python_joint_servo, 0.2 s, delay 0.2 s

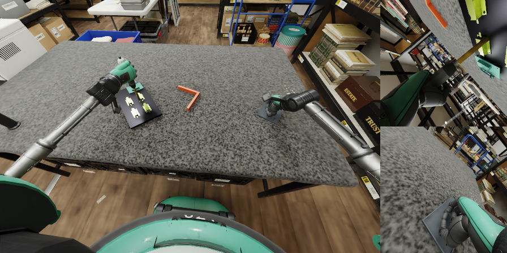R joints 36 47 -36 89 33 -57 35, 588 -320 -1, 0 0 -100, 99 -12 0, 0, tips 18 40 106, 20 53 107, 6 44 65, -10 42 57, -21 41 52. L joints 20 50 -19 103 -10 -25 -32, 644 366 175, 81 59 -6, -58 81 11, 0, tips 34 -64 103, 20 -40 66, 5 -38 66, -9 -35 62, -23 -33 59. Torso joints 231. Base. Camera 135 8 509, 55 7 -83, 10 -99 -2
right.servo_j([0.631, 0.826, -0.622, 1.546, 0.577, -1.003, 0.612])
right.gripper.move(0.000)
right.move_thumb(0.018, 0.040, 0.106)
right.move_index(0.020, 0.053, 0.107)
right.move_middle(0.006, 0.044, 0.065)
right.move_ring(-0.010, 0.042, 0.057)
right.move_little(-0.021, 0.041, 0.052)
left.servo_j([0.343, 0.874, -0.331, 1.801, -0.167, -0.428, -0.558])
left.gripper.move(0.000)
left.move_thumb(0.034, -0.064, 0.103)
left.move_index(0.020, -0.040, 0.066)
left.move_middle(0.005, -0.038, 0.066)
left.move_ring(-0.009, -0.035, 0.062)
left.move_little(-0.023, -0.033, 0.059)
torso.move(0.231)
base.move(0.000, 0.000, 0.000)

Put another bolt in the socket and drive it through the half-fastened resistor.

right.servo_j([0.635, 0.822, -0.624, 1.539, 0.580, -1.003, 0.607])
right.move_thumb(0.018, 0.039, 0.106)
right.move_index(0.020, 0.054, 0.107)
right.move_ring(-0.010, 0.042, 0.058)
right.move_little(-0.021, 0.040, 0.052)
left.servo_j([0.329, 0.843, -0.317, 1.788, -0.207, -0.412, -0.553])
left.move_thumb(0.034, -0.065, 0.102)
left.move_index(0.021, -0.048, 0.058)
left.move_middle(0.005, -0.045, 0.059)
left.move_ring(-0.010, -0.042, 0.054)
left.move_little(-0.022, -0.040, 0.048)
